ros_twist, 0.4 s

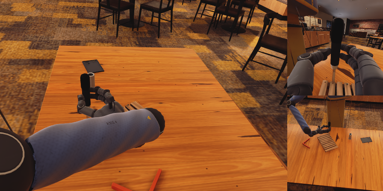R 487 -277 179, -26 96 0, 96 26 0, 23, tips 0 -22 176, 15 24 178, -15 24 178. Base. Camera 275 -962 708, 46 67 -58, 86 -50 10

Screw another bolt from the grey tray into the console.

twist: {linear: {x: -0.030, y: -0.004, z: 0.000}, angular: {x: 0.00, y: 0.00, z: 0.00}}
gripper: {position: 0.008}
thumb: {thumb_x: 0.000, thumb_y: 0.000, thumb_z: 0.000}
index: {index_x: 0.000, index_y: 0.000, index_z: 0.000}
middle: {middle_x: 0.000, middle_y: 0.000, middle_z: 0.000}
cmd_vel: {linear: {x: 0.000, y: 0.000}, angular: {z: 0.000}}
